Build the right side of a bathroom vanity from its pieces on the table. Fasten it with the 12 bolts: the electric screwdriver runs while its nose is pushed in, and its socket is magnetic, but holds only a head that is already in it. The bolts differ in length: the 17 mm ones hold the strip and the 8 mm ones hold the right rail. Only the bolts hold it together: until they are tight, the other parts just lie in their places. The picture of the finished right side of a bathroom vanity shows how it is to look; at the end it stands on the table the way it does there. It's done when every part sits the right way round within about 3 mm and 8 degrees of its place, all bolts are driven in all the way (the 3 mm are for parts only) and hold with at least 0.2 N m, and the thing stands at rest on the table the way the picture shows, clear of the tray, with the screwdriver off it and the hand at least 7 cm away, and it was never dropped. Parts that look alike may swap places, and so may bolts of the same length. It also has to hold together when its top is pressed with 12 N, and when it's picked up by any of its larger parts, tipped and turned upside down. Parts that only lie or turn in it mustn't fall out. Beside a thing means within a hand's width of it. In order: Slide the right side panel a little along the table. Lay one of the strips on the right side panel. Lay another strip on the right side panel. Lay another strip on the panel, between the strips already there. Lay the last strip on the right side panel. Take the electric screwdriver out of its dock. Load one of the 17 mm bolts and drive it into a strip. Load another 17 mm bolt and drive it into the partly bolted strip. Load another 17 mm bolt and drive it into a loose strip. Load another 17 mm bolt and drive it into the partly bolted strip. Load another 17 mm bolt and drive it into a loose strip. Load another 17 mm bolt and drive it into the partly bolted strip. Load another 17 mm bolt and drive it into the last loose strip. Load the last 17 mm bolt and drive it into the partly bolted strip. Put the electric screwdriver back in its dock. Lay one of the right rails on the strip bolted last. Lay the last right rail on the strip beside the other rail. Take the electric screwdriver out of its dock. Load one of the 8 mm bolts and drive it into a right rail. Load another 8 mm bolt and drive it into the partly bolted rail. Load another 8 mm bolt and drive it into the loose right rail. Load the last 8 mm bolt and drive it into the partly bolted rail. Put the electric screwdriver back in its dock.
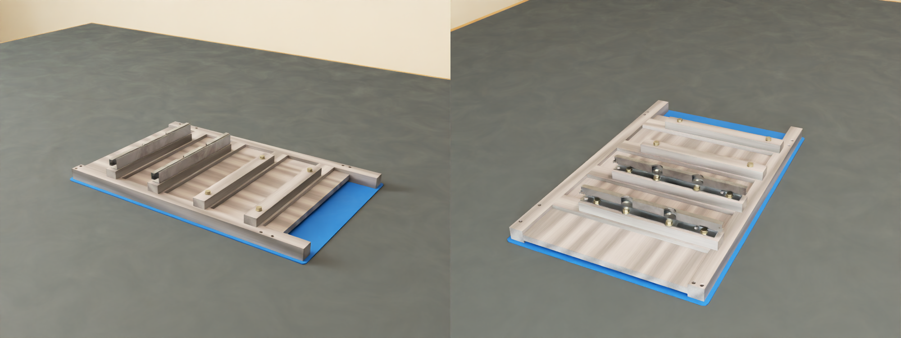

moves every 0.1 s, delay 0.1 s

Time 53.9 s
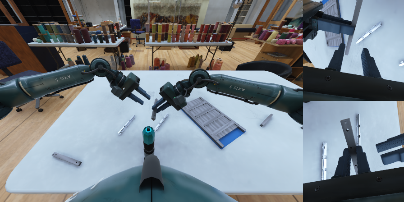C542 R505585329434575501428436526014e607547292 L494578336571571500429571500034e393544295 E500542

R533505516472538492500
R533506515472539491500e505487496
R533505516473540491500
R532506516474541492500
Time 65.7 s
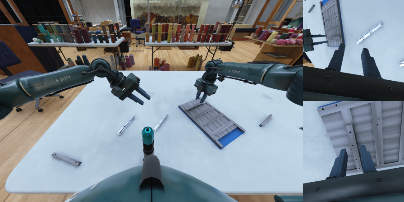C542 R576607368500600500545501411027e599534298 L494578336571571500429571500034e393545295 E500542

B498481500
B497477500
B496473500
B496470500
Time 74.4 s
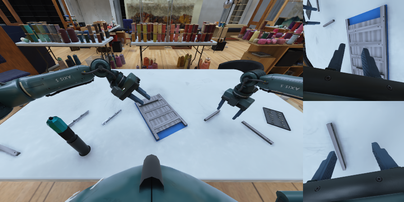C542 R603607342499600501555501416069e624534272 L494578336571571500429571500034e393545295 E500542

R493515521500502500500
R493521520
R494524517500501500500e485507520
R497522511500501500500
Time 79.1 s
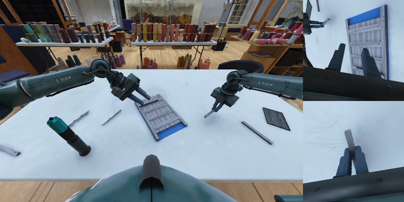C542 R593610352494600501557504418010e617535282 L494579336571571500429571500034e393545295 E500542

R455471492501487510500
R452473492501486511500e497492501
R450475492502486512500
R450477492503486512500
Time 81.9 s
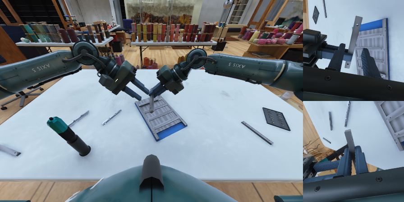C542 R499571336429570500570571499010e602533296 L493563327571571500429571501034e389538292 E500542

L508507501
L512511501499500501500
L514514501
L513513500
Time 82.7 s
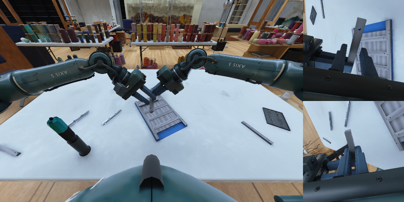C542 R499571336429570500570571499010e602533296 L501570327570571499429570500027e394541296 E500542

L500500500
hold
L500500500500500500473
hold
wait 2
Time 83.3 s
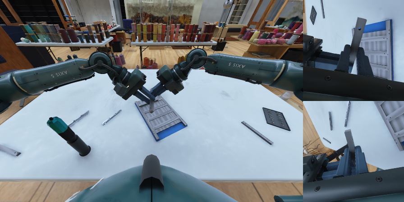C542 R499571336429570500570571499010e602533296 L501570327570571499429570500014e394541296 E500542

hold
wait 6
R500500500501500500525
hold
hold
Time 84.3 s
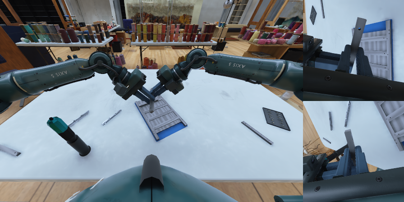C542 R499571336429570500570571499015e602533296 L501570327570571499429570500013e394541296 E500542

hold
hold
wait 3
R500499500
R502498500
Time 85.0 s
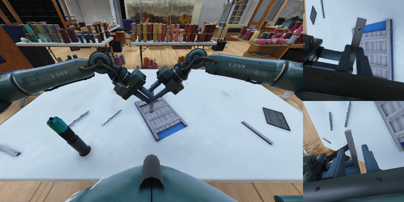C542 R499571336429570500570571500035e602533296 L501570327570571499429570500013e394541296 E500542

R505495500
R509491500
R512488500
R514486499
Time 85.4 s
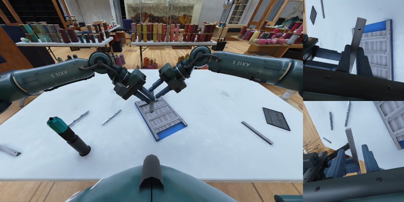C542 R502568336429570500570571500035e603532295 L501570327570571499429570500013e394541296 E500542

R514487499
R508491500
hold
R500500500
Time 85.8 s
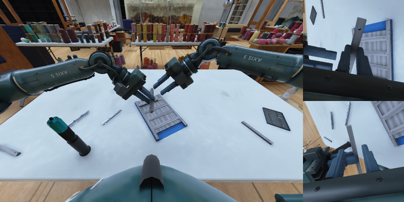C542 R506564336429570501570571500035e606531292 L501570327570571499429570500013e394541296 E500542

hold
hold
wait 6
R507496500 L502502503496495502500
R518491499500500498500 L505505507490488506500e511488508
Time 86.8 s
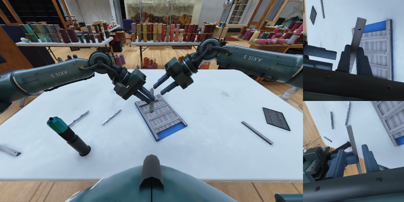C542 R506564336429570500570571500035e606531292 L501570327570571499429570500013e394541296 E500542

R533492498500500494500 L510510511483480510500
R545498496500500490500 L513516514478473513500
R552506494499500487500 L514520517477469515500
R554510493500500486500 L514520518478466516500
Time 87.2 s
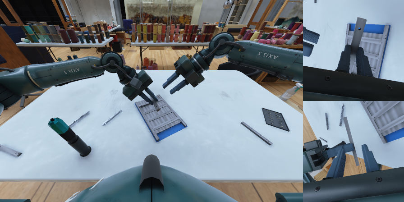C542 R519563335435576500576565500035e612530287 L504575331560580499425557466013e402536301 E500542

R553515493500500485500 L514521517481465516500e540482515
R552519493500500484500 L513521516483464515500
R552521494500500483500 L513521517485463515500
R551521494500500483500e510498484 L513521517487462514500
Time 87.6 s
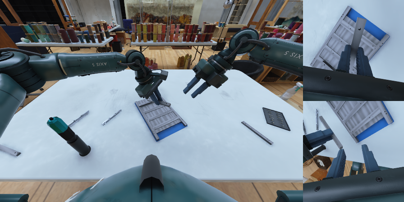C542 R541567332452588500588548499035e619529278 L510583338540591499445524420013e419529308 E500542

R551524493499500482500 L513523517489461515500
R550524493499500482500 L513523517491461515500
R549525492500500483500 L513524517493462514500
R550526491500500483500 L513525516495462514500
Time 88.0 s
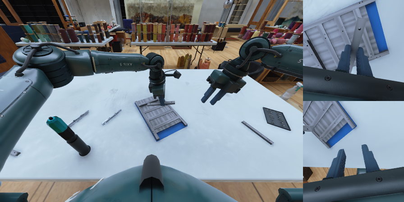C542 R562576329475597500597525499035e623529271 L516592346520598500494501400013e439527311 E500542

R543522493500500485500 L511524513498467512500
R533517495500500488500 L508521510500476509500
R519510497500500492500 L504514506500486505500
R508504499 L501506502
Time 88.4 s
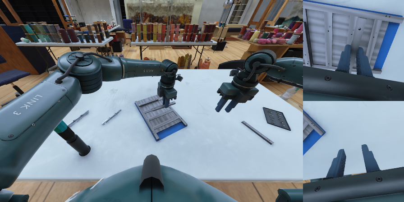C542 R580586326496600500600504499035e627532265 L520602351502600500540499408013e457532310 E500542

hold
L500500500500500500500
hold
hold
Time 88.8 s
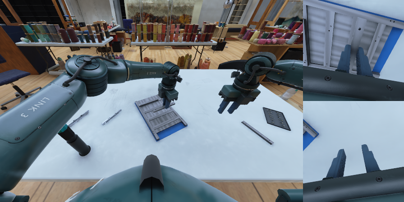C542 R582587326499600500600501499035e627532265 L520603352501600500545500411013e460533310 E500542

hold
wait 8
L497502499
L492505497e492496501
Re500497500 L487510495
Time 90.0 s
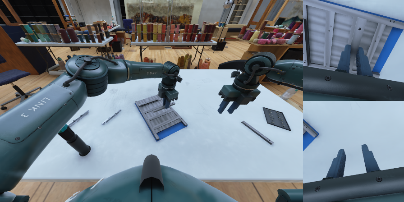C542 R582587326499600500600501499035e627532265 L520604352501600500545500411013e458532310 E500542

L484514494
L485518494499500500500
L489522495
L493520497
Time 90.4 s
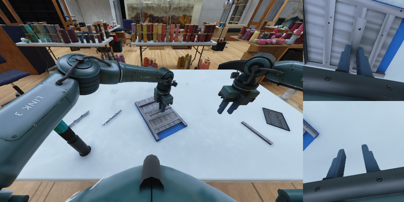C542 R582587326499600500600501499035e627532265 L514610350501600500545500411013e453533311 E500542

L496516499
L499510500
hold
hold
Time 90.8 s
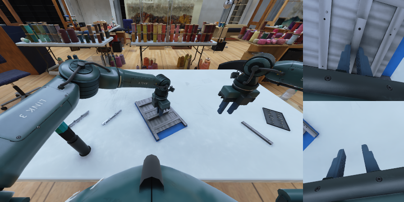C542 R582587326499600500600501499035e627532265 L512617349501600499545499411013e452536312 E500542

hold
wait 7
L499500499
L499501499
hold
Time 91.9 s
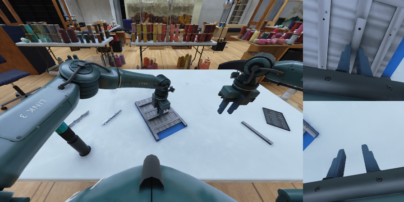C542 R582587326499600500600501499035e627532265 L512617348500600499545499411013e452536312 E500542

L500502500
L500502500
L500503500
L500504500
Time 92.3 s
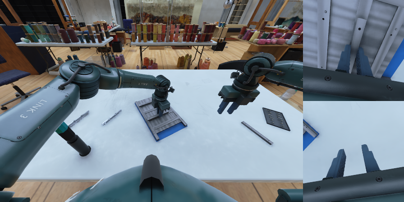C542 R582587326499600500600501499035e627532265 L512618349500600499545499411013e452536312 E500542

L500504500
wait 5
R500500500
hold
hold
hold
L500503500500500500514
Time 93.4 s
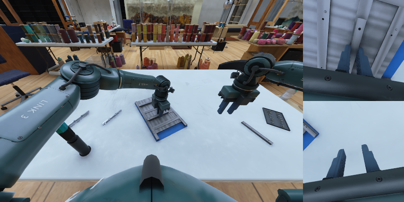C542 R582587326499600500600501499035e627532265 L512618349500600499545499411013e452537312 E500542

L500502500
L500501500
hold
hold
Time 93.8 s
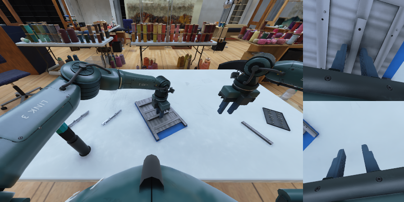C542 R582587326499600500600501499035e627532265 L512618348500600499545499411027e452537312 E500542

L500498500
L500495500
L501490500
L503483502
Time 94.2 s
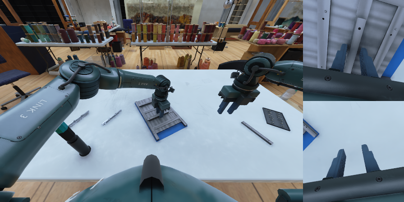C542 R582587326499600500600501499035e627532265 L512617348500600499545499411027e452536312 E500542

L508474504
L510474505
L506485503
hold
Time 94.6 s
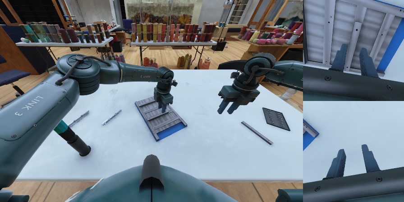C542 R582587326499600500600501499035e627532265 L515608350500600499545499411027e454532311 E500542

hold
hold
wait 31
R502501500500499500540
R513504501500497500540
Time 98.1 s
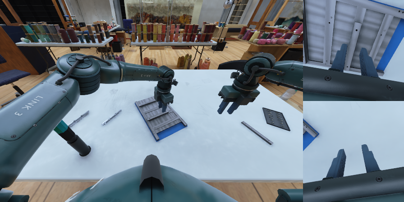C542 R582587326499600500600501499035e627532265 L515607350500600499545499411027e454532311 E500542

R526507502500495500540
R540510502500493500539
R548512503500492500500
R552513503500491500500
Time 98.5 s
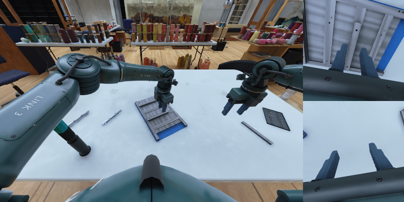C542 R598591327499600500600501509072e630535259 L515607350500600499545499411027e454532311 E500542

R552514503500491500500
R552514502500490500500
R552514502500490499500
R552514503500491499500
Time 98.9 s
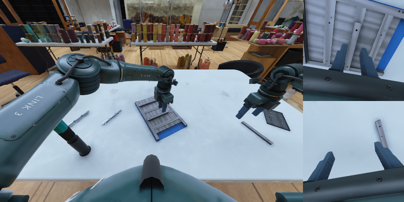C542 R617597327499600499598502521084e631537255 L515607350500600499545499411027e454532311 E500542

R551516504501491499500
R551517503501490500500
R549517502500491500500
R539516502500493499500
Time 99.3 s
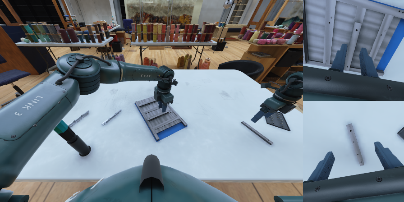C542 R639603328499600500594501534084e631539254 L515607350500600499545499411027e454532311 E500542

R526514502500495499500
R513508501
hold
hold
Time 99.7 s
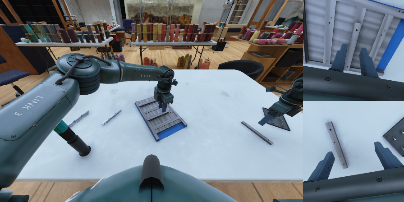C542 R648608329499600499592501539084e630541257 L515607350500600499545499411027e454532311 E500542

hold
R500500500
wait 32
R497501498500500500460
R491504496500500500460
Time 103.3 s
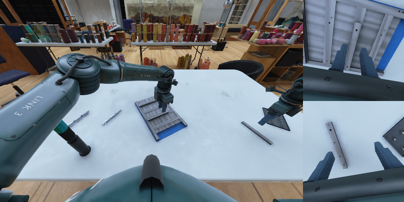C542 R648608329500600499592501539084e630541257 L515607350500600499545499411027e454532311 E500542

R485508493500500500460
R482513491
R482518490
R484523492
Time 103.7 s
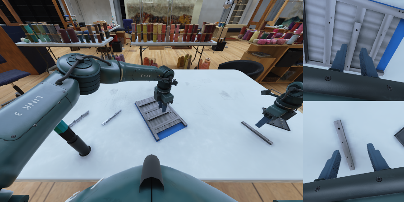C542 R642612326500600499592500539051e631541254 L515607350500600499545499411027e454532311 E500542

R489523495
R495520498e499500502
R498513499
R499507500 L500500500
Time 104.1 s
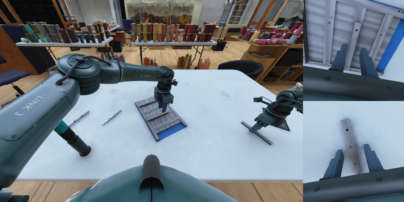C542 R638622324500600499592501539043e632543253 L515608350500600499545499411027e454533311 E500542

hold
hold
hold
hold
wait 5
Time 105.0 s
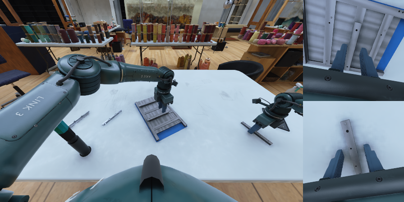C542 R638623324500600499592501539043e631543254 L515608350500600499545499411027e454533311 E500542

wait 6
R500500500500500500460
R500500500500500500460
R500500500500500500464
hold
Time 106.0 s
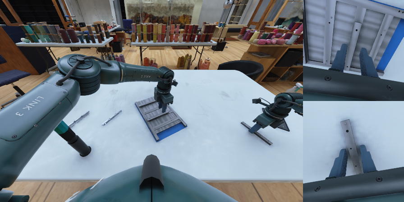C542 R638623324500600499592501539023e631543254 L515608350500600499545499411027e454533311 E500542

hold
hold
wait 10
R498496501 L498496500
R494485503500502500500 L493485498
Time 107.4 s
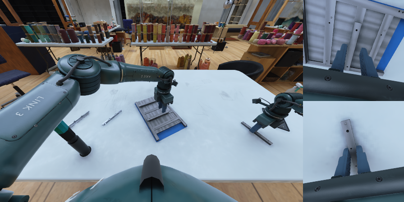C542 R638623324500600499592501539014e631543254 L515608350500600499545499411027e454533311 E500542

R485476506500505500500 L484476495
R471472510500510500500 L470473492
R459474513500514500500 L458476489
R452478516500516500500 L452481487
